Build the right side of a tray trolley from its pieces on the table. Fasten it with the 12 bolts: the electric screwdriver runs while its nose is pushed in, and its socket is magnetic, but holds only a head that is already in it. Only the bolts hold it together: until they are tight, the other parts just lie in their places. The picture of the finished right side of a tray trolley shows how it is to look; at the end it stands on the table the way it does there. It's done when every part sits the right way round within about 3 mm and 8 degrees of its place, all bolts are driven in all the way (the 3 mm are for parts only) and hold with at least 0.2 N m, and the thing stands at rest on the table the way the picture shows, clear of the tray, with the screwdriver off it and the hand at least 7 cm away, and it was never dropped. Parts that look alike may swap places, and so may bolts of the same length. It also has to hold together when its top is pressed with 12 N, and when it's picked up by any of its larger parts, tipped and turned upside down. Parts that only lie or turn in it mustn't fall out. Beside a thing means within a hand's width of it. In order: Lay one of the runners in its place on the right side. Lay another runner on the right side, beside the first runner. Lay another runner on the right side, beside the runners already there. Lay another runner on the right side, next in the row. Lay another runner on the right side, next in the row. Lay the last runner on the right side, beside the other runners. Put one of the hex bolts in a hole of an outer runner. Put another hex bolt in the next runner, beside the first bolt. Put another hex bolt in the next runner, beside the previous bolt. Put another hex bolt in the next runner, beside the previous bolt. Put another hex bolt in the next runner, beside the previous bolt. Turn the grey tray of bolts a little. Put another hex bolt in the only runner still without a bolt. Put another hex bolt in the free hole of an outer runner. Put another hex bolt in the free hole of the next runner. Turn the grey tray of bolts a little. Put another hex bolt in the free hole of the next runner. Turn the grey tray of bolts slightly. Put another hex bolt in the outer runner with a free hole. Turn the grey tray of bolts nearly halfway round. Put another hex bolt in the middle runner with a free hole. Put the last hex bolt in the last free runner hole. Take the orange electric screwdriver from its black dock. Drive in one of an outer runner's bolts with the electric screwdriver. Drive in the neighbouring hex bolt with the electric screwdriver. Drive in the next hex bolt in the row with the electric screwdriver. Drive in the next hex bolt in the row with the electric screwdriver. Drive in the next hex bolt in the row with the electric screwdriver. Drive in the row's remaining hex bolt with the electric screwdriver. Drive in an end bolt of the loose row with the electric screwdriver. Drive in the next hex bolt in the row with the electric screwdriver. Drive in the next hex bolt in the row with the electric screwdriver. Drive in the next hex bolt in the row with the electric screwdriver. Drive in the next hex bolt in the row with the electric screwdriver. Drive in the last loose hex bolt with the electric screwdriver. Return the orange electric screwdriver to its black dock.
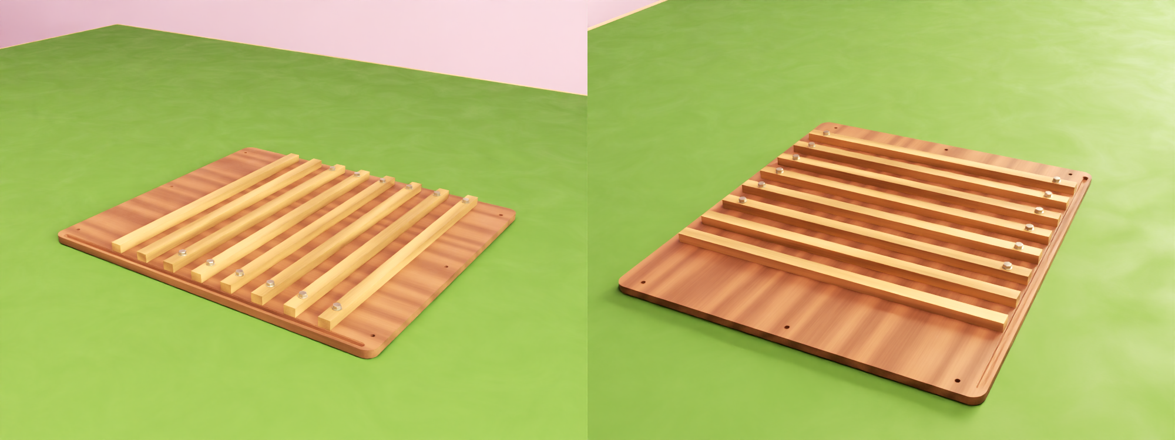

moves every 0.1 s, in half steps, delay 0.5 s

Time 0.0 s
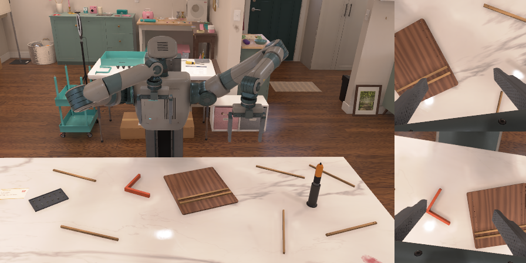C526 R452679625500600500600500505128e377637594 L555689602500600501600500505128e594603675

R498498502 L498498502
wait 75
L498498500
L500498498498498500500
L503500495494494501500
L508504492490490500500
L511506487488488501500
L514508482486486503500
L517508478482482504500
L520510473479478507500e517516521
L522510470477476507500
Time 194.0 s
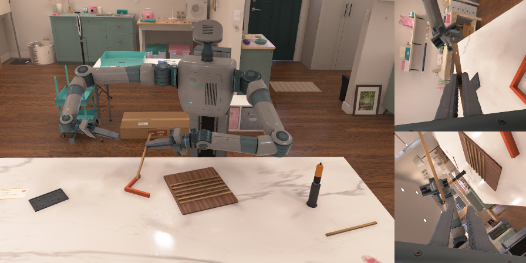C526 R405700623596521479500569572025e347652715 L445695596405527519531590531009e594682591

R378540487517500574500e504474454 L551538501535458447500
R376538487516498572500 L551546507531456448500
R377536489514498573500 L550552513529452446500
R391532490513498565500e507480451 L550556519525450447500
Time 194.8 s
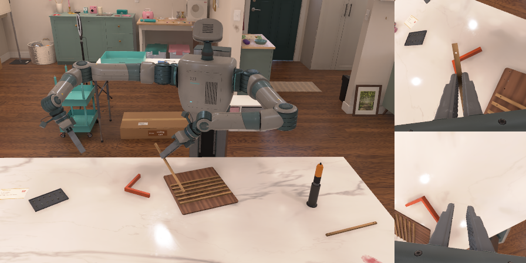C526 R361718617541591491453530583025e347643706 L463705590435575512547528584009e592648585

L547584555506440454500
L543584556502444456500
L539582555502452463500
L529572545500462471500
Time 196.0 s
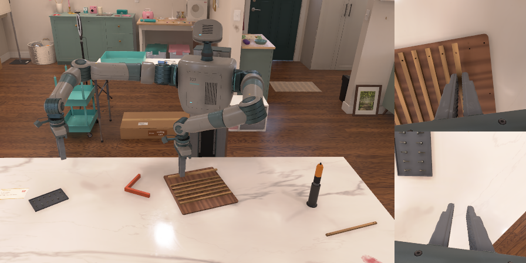C526 R339724614500600500446500584025e349639697 L484744610500600500466500594009e558643584

L502498502
hold
hold
hold
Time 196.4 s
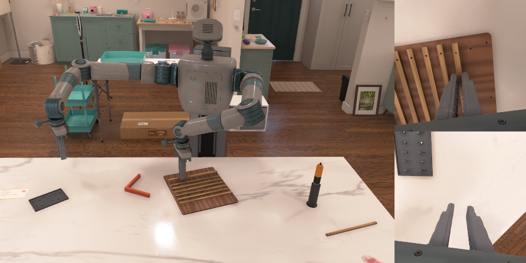C526 R339724615500600500446500584025e349640697 L484748610501600500465500594009e557645584

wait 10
L500500502
L500502500
L500506500
L500510500
L502512500e492506502
Re501500496 L502514500
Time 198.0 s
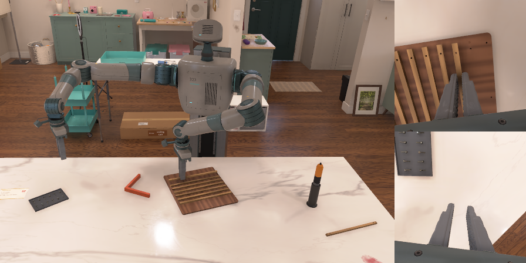C526 R339724615500600500446500584025e349640698 L484747610500600500465500594009e557645584

L502510500
R502496502 L500506500
hold
hold
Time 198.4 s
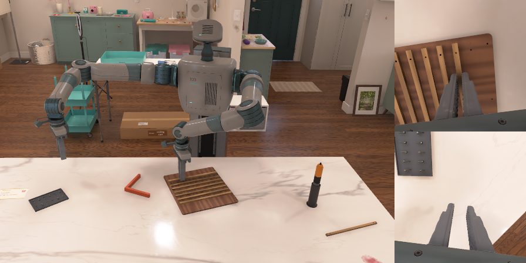C526 R339724615500600500446500584025e349640698 L484749610501600500465500594009e556646584

hold
hold
hold
hold
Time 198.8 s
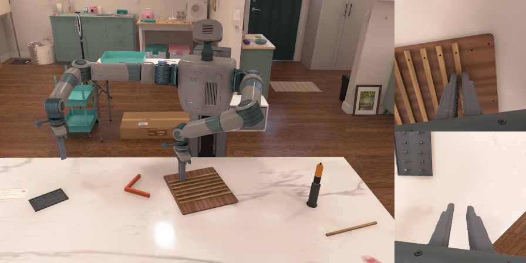C526 R339724615500600500446500584025e349640698 L484751610501600500465500593009e555646584

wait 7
L502504500500500500514
L502504500500500500509
hold
hold
hold
L500496502
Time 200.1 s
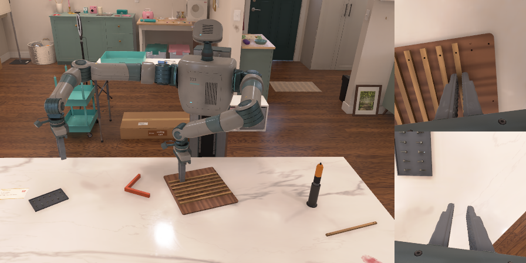C526 R339724615500600500446500584025e349640697 L484751610501600500465500593011e555646584

L500490502
L500478502
L502466502
L502458502
L502456502
L502462502
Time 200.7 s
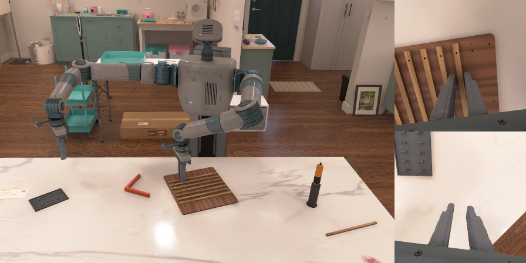C526 R339724615500600500446500584025e349640698 L484751609501600500465500594018e555646584

L502472502
L502486502
hold
hold
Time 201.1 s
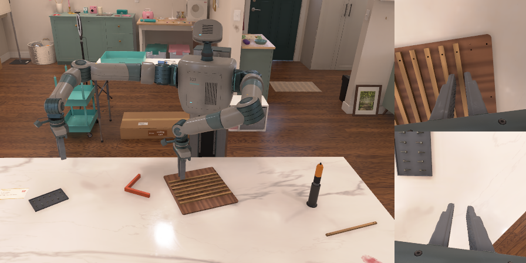C526 R339724615500600500446500584025e349640698 L484745609501600500465500594018e556643584

hold
hold
hold
hold
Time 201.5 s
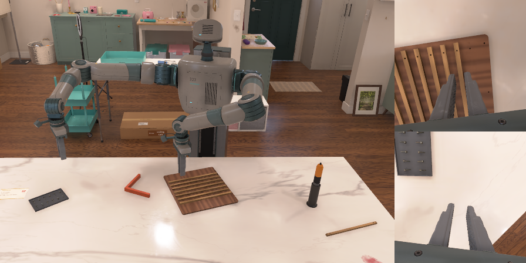C526 R339724615500600500446500584025e349640698 L484741609501600500465500594018e557639584

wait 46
B499505505
B498517518
B496532533
B493544546
B491552554
L505496503498500502500 B491553555
B492547549
B494536539
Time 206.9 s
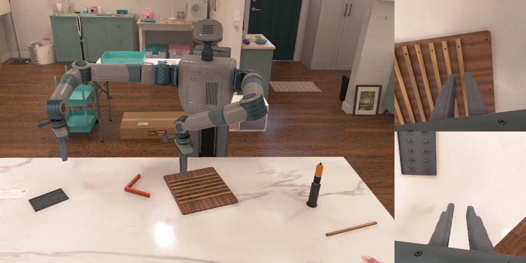C526 R343725611500600500444500583025e352640694 L488741609502600500462501593018e563639585

B497522524
hold
hold
hold
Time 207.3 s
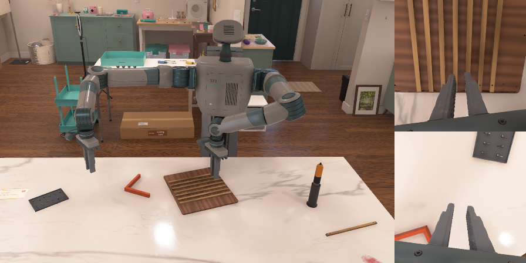C526 R386723584499600500432499573025e380640668 L529741605500600500448500586018e605639593

hold
hold
hold
hold
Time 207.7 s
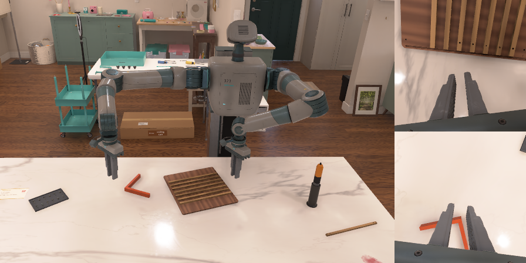C526 R408723575499600500427499568025e395640657 L549740606500600500442500582018e625639600

hold
hold
hold
hold
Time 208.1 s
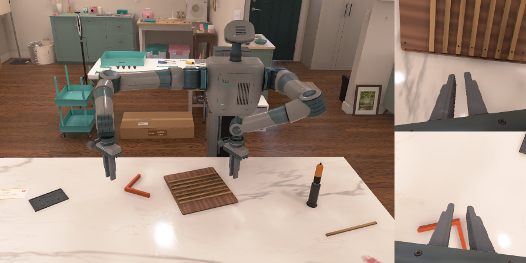C526 R406724574500600500427500568025e395640657 L548741606501600500442501582018e625639600

hold
hold
hold
hold
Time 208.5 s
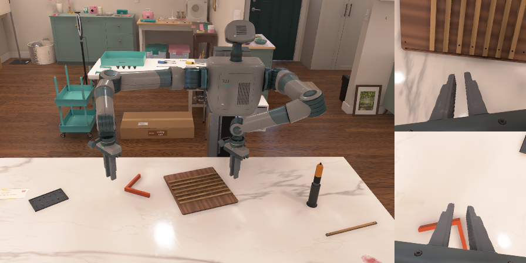C526 R406724574500600500427500568025e395640657 L548741606501600500442501582018e625639600

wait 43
L502498502500500500507
L509494502500496500500
L519490504498490500500
L540482503496480501500
L561474505494468499500
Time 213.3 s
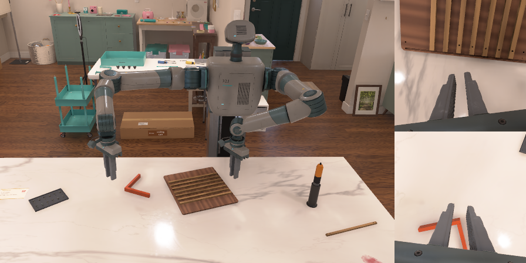C526 R406724574500600500427500568025e395640657 L548741606501600500442501582018e625639600

L585464503492456500500
L601458504490444500500
L615456502488438501500e602460534
L621458501488434501500
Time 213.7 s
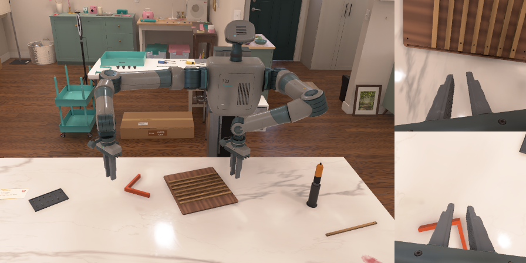C526 R406724574500600500427500568025e395640657 L550740606501600499439501579025e626639600

L624462496486432501500
L623466490486428503500e611480557
L624470484487428505500
L623474480485428505500
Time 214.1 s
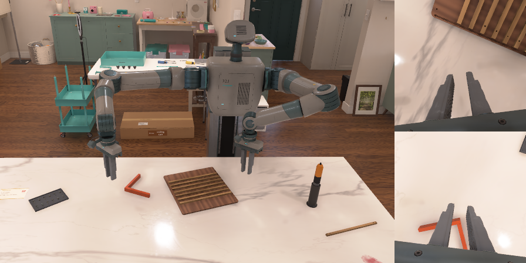C526 R406724574500600500427500568025e395640657 L565733606501600494419505558025e640634603

L624478476485428507500e609502576
L625484472483428508500
L625490465482428510500
L623496462482428512500e591522584
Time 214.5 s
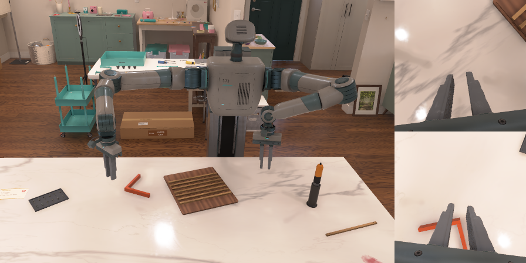C526 R406724574500600500427500568025e395640657 L587727605504599486402506517025e661628612

L617504457482428512500
L614508451481430515500
L611516448481430515500
L609518440479430517500e548534565
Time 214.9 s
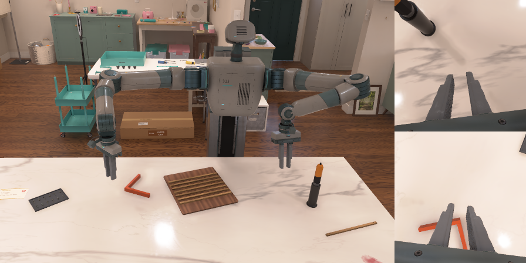C526 R406724574500600500427500568025e395640657 L609723601506598479404500472025e682628627

L606522435480432519500
L605524431480434519500
L601528430478436521500
L599536430478436521500e516532525
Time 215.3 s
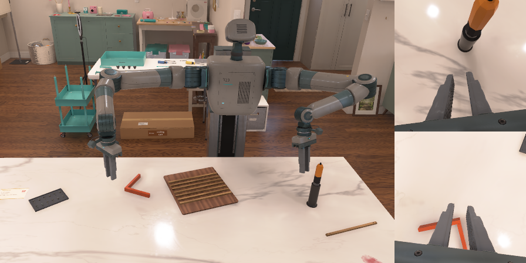C526 R406724575500600500427500568025e395639657 L630724592509595472427487433025e697633642

L595542429479438523500
L590544426478442521500
L581544430480448521500
L566542438484456518500
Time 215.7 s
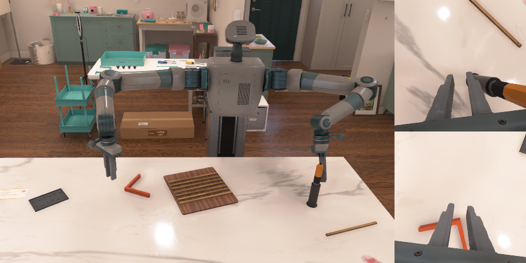C526 R406724574500600500427500568025e395640657 L650729580512593465464471411025e705640654

L549532452487466513500e493520485
L531522466490478509500
L518510481493488506500
hold
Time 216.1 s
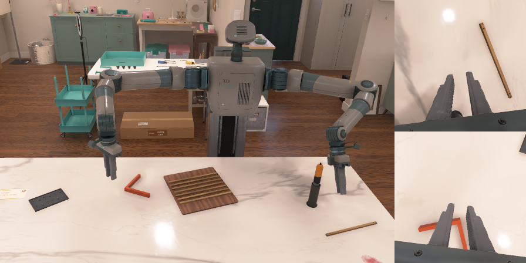C526 R407724574500600500427500568025e395640657 L667736567514590458504457410025e708646658

hold
hold
L498500500
hold
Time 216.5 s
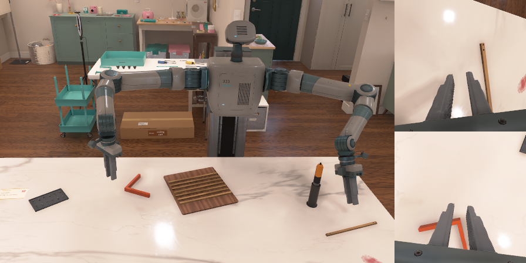C526 R407724574499600500427500568025e395640657 L676742559515588455526452416025e707650657

hold
L500498502
hold
hold
hold
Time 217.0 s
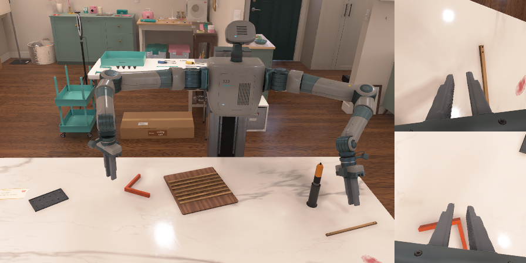C526 R407724574500600500427500568025e395640657 L676743558515587454527451417025e707651657

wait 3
L497500497502500502500
L492502483509500502500
L485504462520500506500
L478508439531498509500
L471508427538498512500
L466508424538500512500
L467506427536500512500
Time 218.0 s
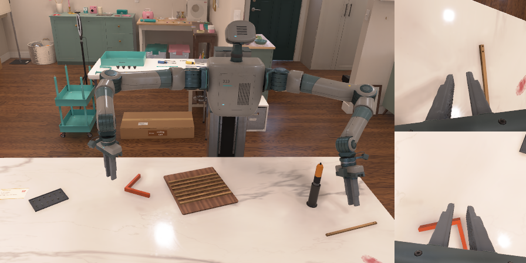C526 R407724575499600500427500568025e395640657 L676743558515588455527452416025e707651656

L472506439531500511500
L477504446527500508500
L481504453522500507500
L485512462518500506500
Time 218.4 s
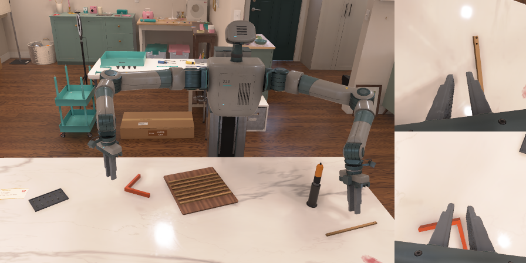C526 R407724574499600500427500568025e395640657 L672745546510596473530471409025e698650642

L490520476513500503500
L495526489
L500526498
L502522502
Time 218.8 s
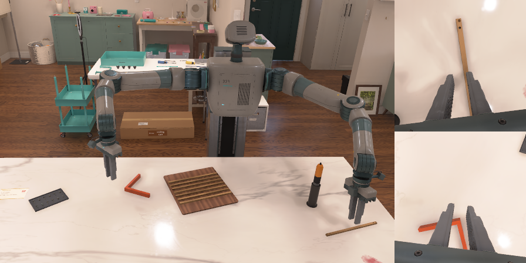C526 R406724574499600500427500568025e395640657 L667746534503600492531492405025e680654623

L502516502
hold
L500502502500498500476
hold
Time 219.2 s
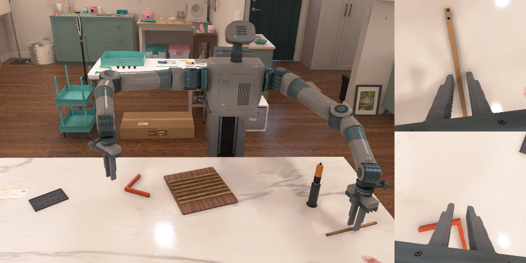C526 R406724574500600500427500568025e395640657 L665750530500600501531501405025e664660613

L501498504
hold
hold
L501498504
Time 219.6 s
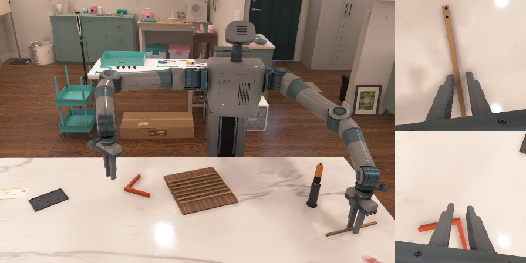C526 R406724574500600500427500568025e395640657 L665753529501600500531500405025e662663612

hold
hold
hold
hold
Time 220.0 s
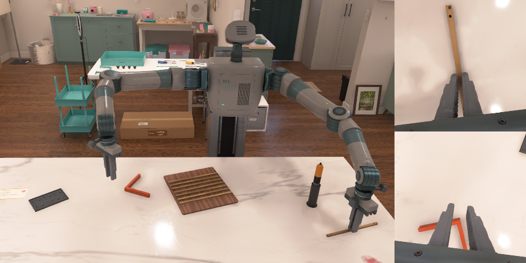C526 R406724574500600500427500568025e395640657 L665753529501600500532500405009e662663612

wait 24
R502496502500500500505
R513494501500498498500 L501492504
R525488501499496494500 L501484504
R547480500499494488497 L495470505498504502500
R569472497500492482500 L487458505499506506500
R595464493500488473500 L468442503499514513500
R611456493499484467500e511488477 L447434500498520519500
R622452495498482464500 L426430498496530526500
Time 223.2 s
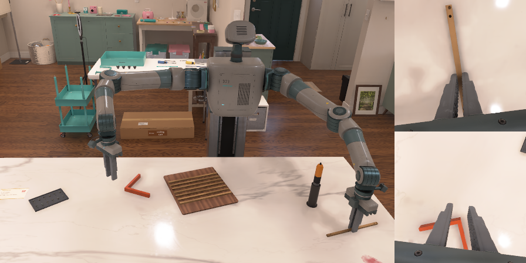C526 R407724574500600500426500568030e395640657 L665752529501600500532500405009e662663612

R626450496496482464500 L409428498493538532500
R631448497496482464500 L398424501488544538500
R632444495495484462500 L390422504487546540500
R632442493494484463500 L388418511483548543500
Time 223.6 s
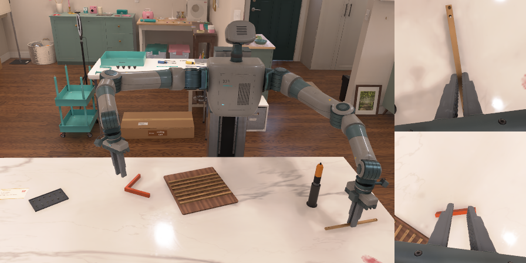C526 R421719573513599500423510563027e395640656 L661744529496600499526501404009e665658613

R631440491494484463500e516496470 L387416516481548543500e512494508
R631440491492484463500 L390414521477546544500
R631440489491484461500 L395414526473544545500
R629442489491486461500 L399414535469544546500
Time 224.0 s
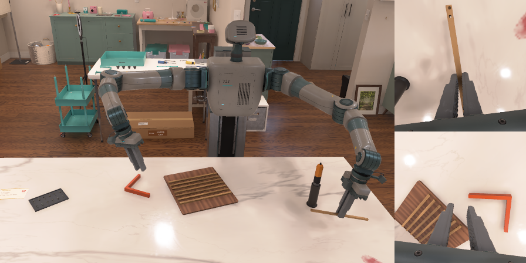C526 R443710572534594501421528554027e397638654 L645731529476597498503498400009e668654615

R628444487489486461500 L402412545467542546500
R626444488489488461500e524510460 L405410550463540545500
R627444490487488462500 L410408553461538546500
R625442492487490462500 L415406560457536547500
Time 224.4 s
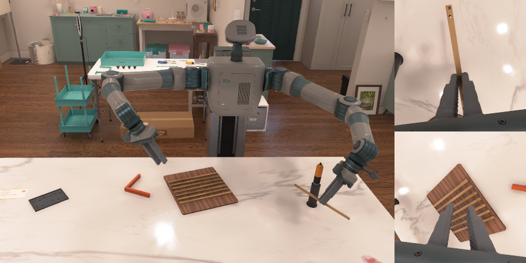C526 R467700570555584502424548544027e399638649 L624716531451587497476483405009e672652617

R626442494485490462500 L419406568457532545500
R626442494485490462500 L424406573455528545500
R626442496485492462500 L427406576453526546500
R626442496485492462500e538530452 L434406579452522544500
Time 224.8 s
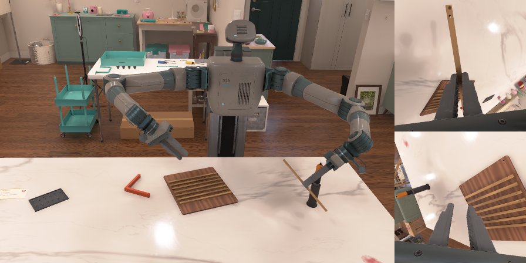C526 R490690568573569503435568534027e403640643 L606701538429570496460455420009e679655623

R622440495485494462500 L439408584452518544500
R624438494483494463500 L442410589452514542500
R624438494483496461500 L449416592454512541500
R624438494483496461500 L458424585457508536500
